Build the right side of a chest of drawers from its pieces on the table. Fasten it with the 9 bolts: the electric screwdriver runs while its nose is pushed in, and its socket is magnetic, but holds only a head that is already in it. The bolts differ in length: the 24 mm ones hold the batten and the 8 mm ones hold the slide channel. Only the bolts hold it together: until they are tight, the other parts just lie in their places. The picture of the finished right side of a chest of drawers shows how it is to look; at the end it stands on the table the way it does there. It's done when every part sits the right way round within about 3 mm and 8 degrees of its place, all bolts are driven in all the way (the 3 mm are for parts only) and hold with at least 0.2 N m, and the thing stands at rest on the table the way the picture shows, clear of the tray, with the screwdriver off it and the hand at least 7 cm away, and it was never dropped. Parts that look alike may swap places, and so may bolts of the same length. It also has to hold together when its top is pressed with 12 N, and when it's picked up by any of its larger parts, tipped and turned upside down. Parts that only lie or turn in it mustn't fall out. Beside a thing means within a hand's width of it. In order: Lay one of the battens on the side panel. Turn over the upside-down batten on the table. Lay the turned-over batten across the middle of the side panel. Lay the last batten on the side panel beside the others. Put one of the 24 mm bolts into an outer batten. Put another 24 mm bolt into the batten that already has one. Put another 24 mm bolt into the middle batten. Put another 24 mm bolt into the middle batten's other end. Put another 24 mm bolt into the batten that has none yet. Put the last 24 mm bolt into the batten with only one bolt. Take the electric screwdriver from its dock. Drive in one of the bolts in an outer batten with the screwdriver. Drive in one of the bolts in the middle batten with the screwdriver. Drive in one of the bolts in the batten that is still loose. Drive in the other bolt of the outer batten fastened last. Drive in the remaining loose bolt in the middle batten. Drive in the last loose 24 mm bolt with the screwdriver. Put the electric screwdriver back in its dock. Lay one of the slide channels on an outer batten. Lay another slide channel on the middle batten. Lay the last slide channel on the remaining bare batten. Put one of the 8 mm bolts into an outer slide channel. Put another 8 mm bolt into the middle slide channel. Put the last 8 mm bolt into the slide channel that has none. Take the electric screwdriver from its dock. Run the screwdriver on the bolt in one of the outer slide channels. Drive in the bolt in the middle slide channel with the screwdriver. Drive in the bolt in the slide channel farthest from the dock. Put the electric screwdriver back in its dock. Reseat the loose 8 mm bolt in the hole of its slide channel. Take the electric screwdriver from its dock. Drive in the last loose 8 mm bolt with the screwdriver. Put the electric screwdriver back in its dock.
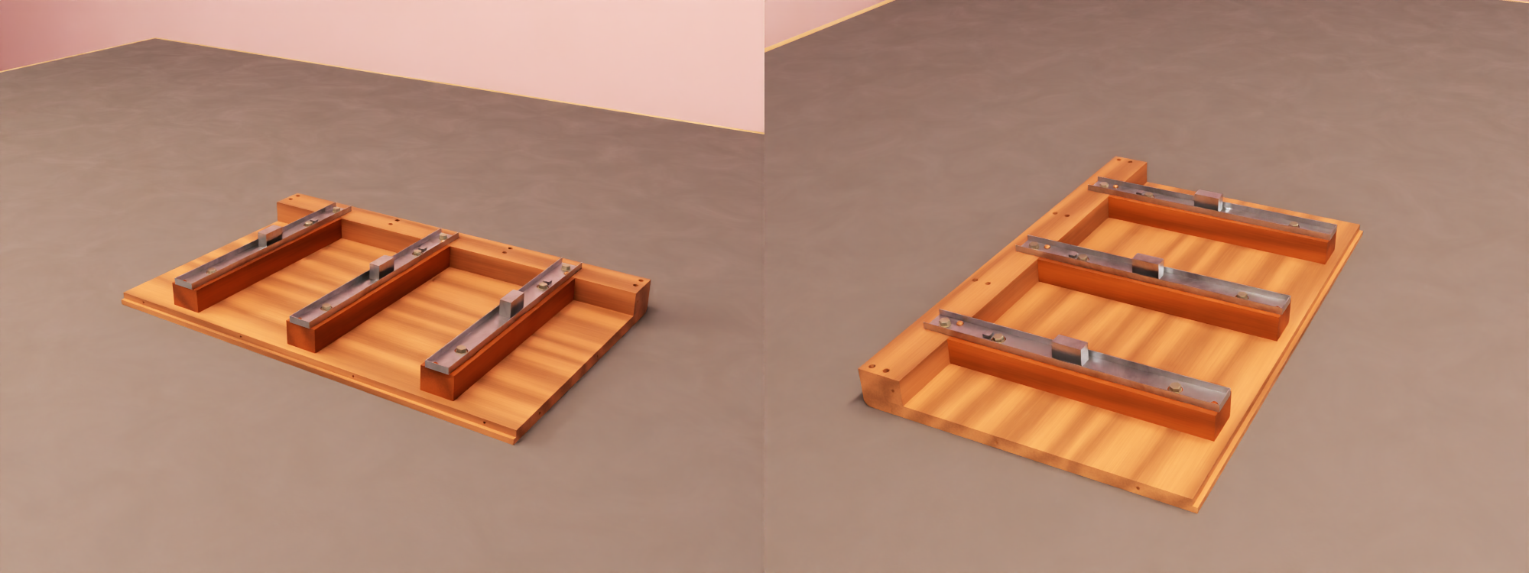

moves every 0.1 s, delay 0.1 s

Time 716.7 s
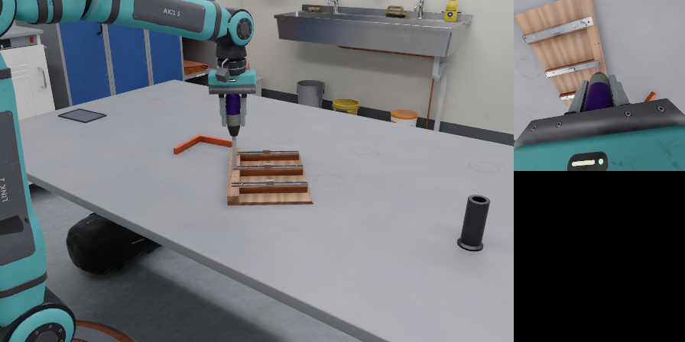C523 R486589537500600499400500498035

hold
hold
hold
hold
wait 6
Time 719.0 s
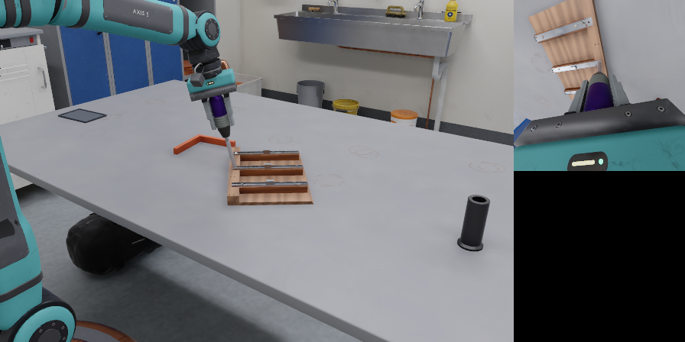C523 R479590537523597499403523498035

hold
hold
hold
hold
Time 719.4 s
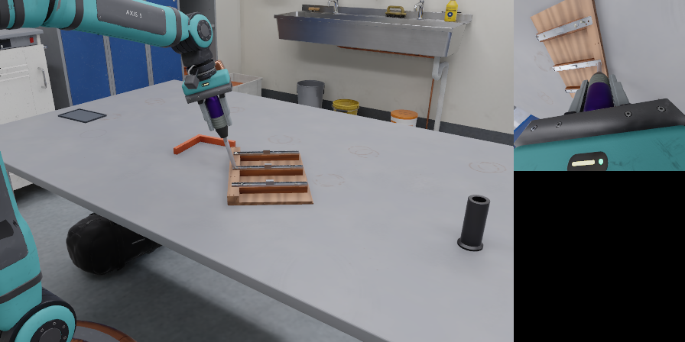C523 R478590537527596500404527498035

hold
hold
hold
hold
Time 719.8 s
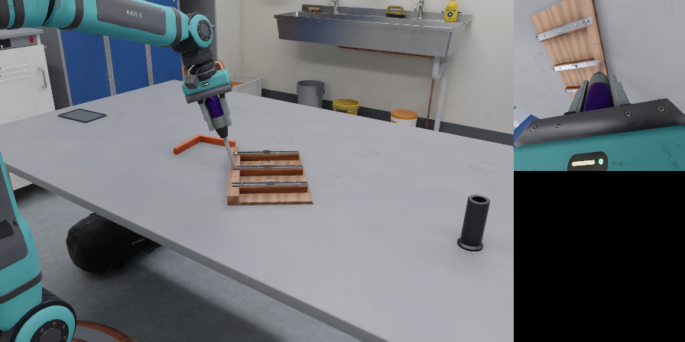C523 R478590537527596500404527498035

hold
hold
hold
hold
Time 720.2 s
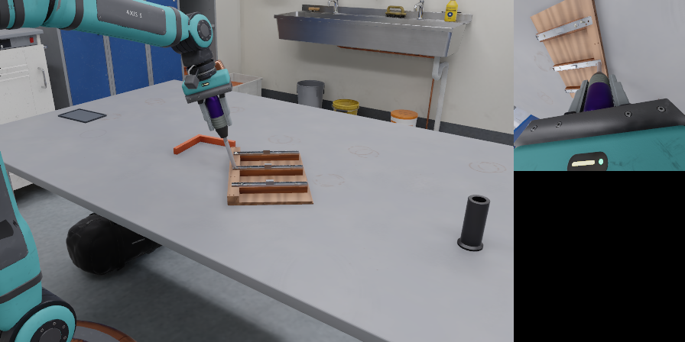C523 R478590537527596500404527498035

hold
hold
hold
hold
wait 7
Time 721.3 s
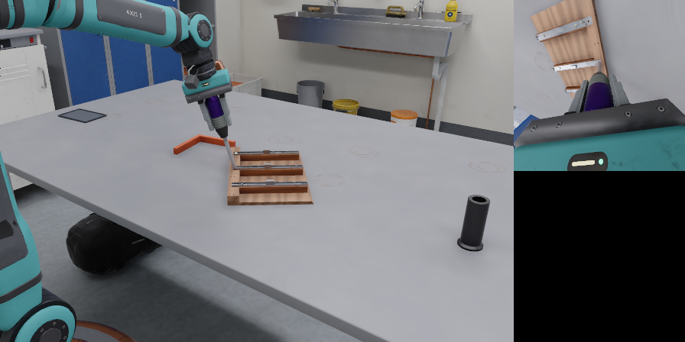C523 R478590537527596500404527498035

hold
hold
hold
hold
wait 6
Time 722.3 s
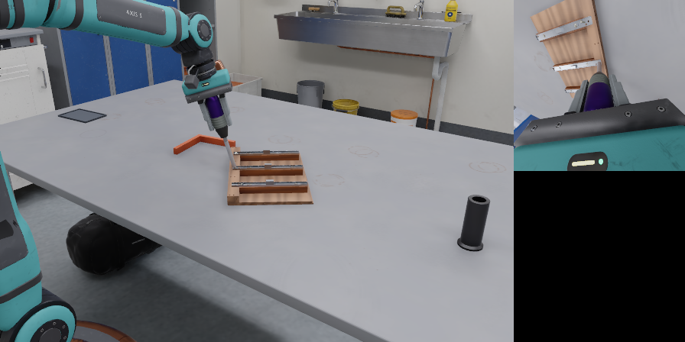C523 R478590537527596500404527498035

hold
hold
hold
hold
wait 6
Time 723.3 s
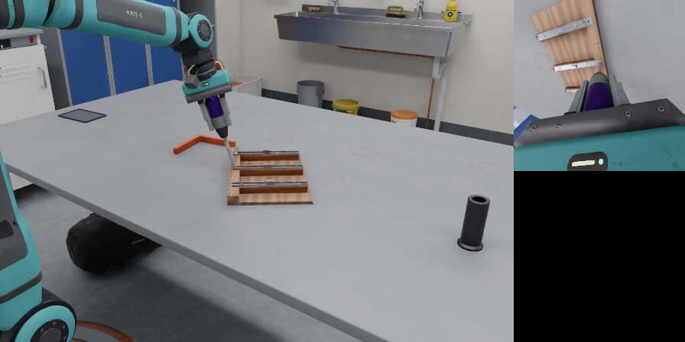C523 R478590537527596500404527498035

hold
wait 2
R499499499500500499500
R497499499500500496500
R494500498500500493500
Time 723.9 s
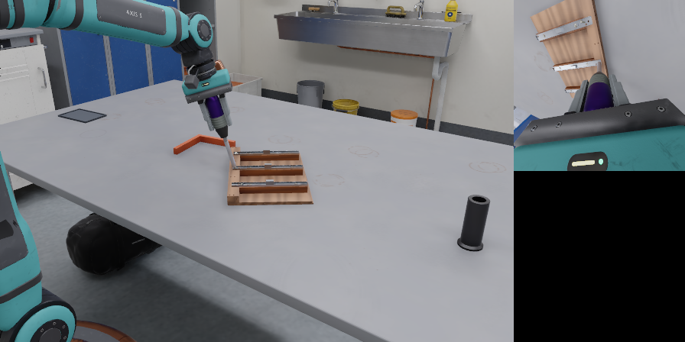C523 R478590537527596500404527498035

R490502498500500489500
R488503497500500487500
R486505498500500485500
R486505498500501485500
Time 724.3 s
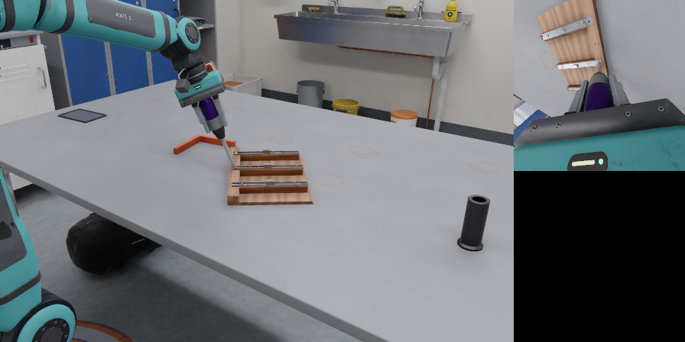C523 R475591537537593500407537498035

R487506498500501486500
R488505499500500488500
R491503498500500491500
R494501498500500494500
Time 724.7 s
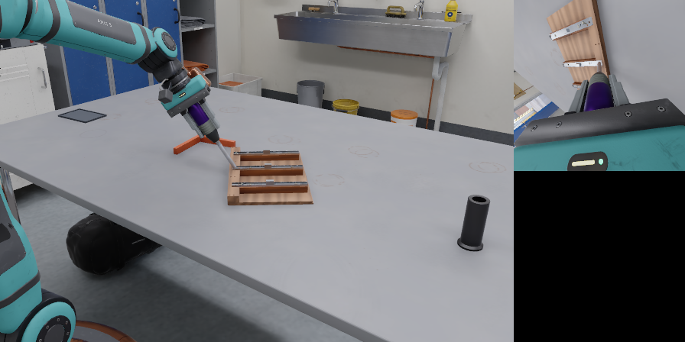C523 R471594537553585500415553499035

R497500498
hold
hold
hold
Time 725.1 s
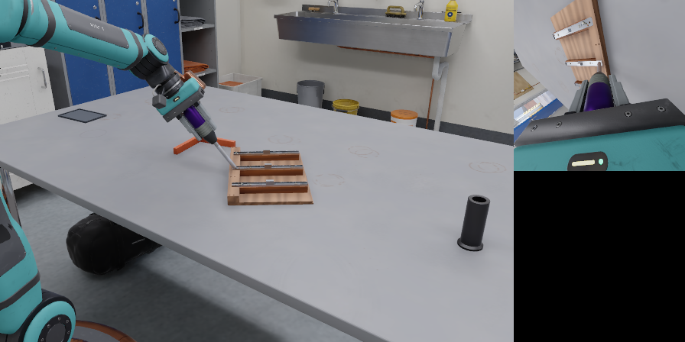C523 R470595536558582500418558498035

hold
hold
hold
hold
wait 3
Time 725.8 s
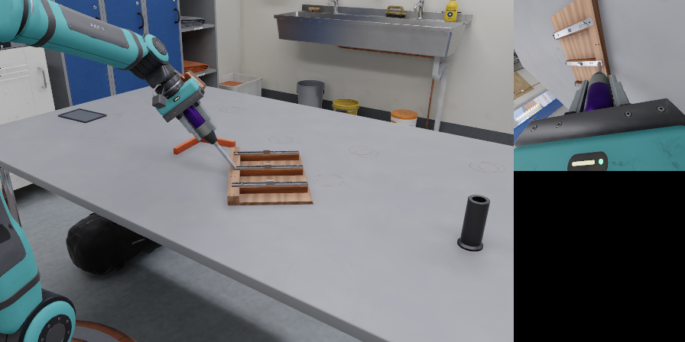C523 R470595536558582500418558498035

hold
hold
hold
hold
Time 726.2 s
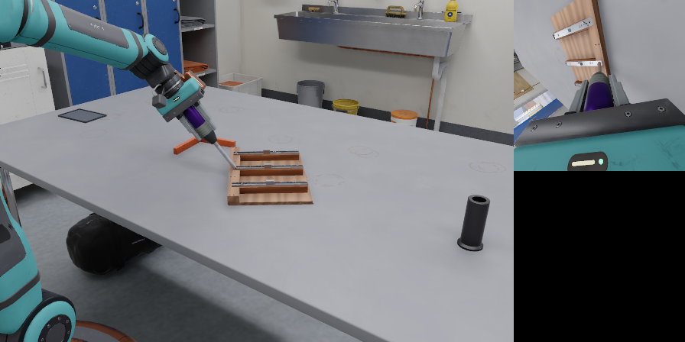C523 R469595536558582500418558498035

hold
hold
hold
hold
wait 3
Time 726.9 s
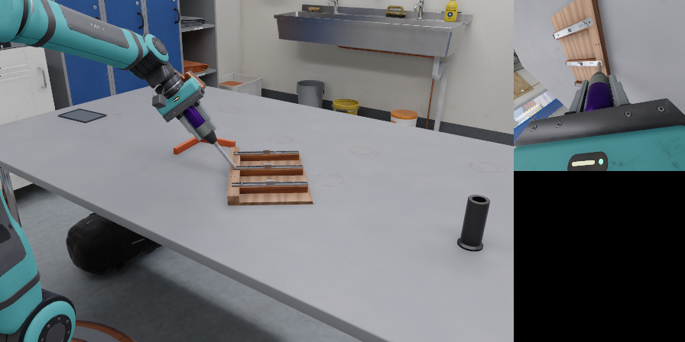C523 R469595536558582500418558498035

hold
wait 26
R499499500
hold
R500499499
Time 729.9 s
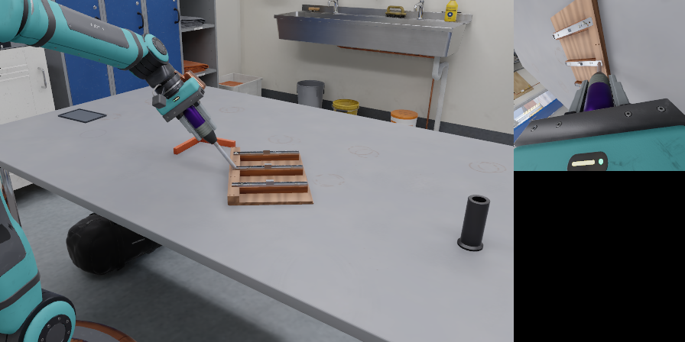C523 R469595536558582500418558499035

hold
hold
R502497499500500503500
R505495500500500506500
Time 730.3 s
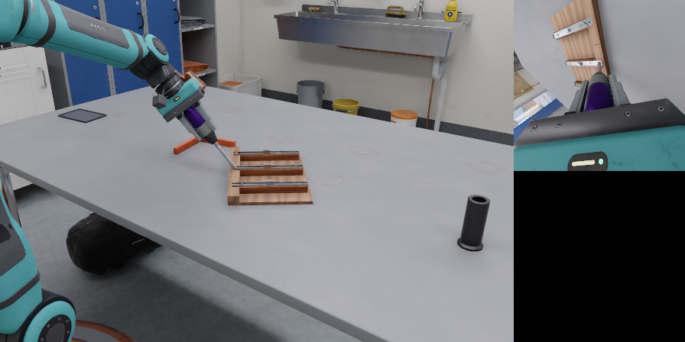C523 R470595536557582500418557499035

R509493500500500511500
R512492500500500514500
R515491500500500517500
R516492500499500518500
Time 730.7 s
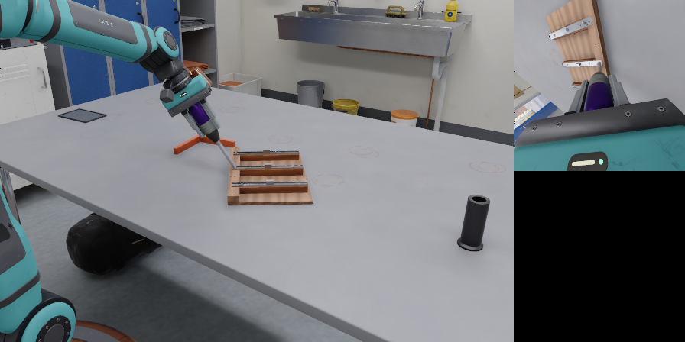C523 R472593537548588500412548498035

R518493500499500519500
R518494500499500518500
R519494500500500518500
R518495500500500518500
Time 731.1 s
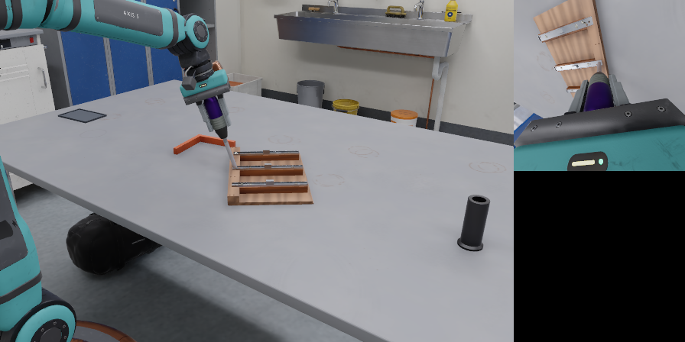C523 R477591537530595499405530498035

R517496500500500517500
R515497500500500515500
R511498499500500511500
R507498499500500507500
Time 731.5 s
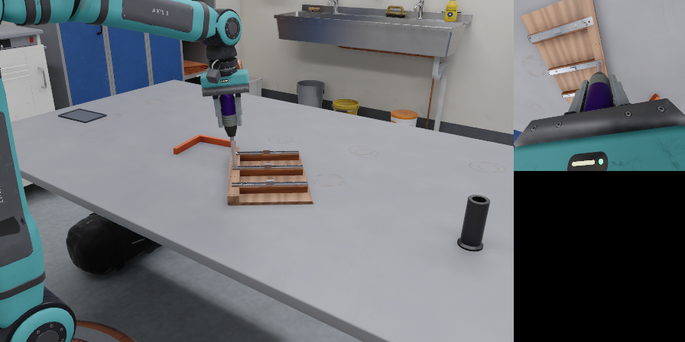C523 R484590537509600499400509498035

hold
hold
hold
hold
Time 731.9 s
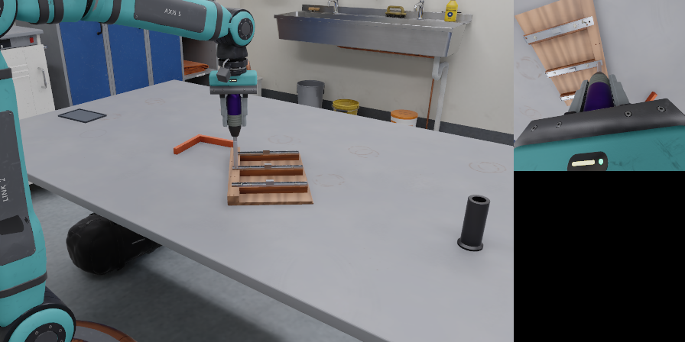C523 R486589537500600499400500498035

hold
hold
hold
hold
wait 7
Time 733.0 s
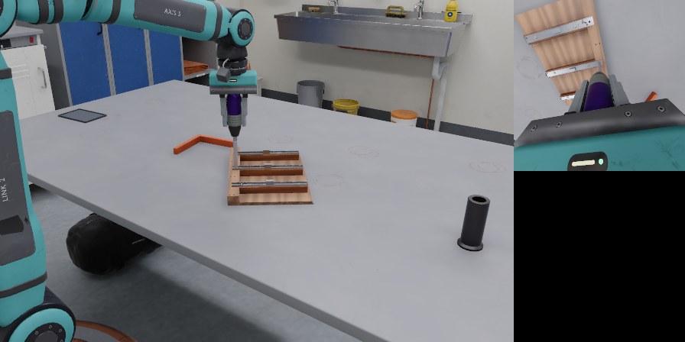C523 R486589537500600499400500498035

R500498499
hold
hold
hold
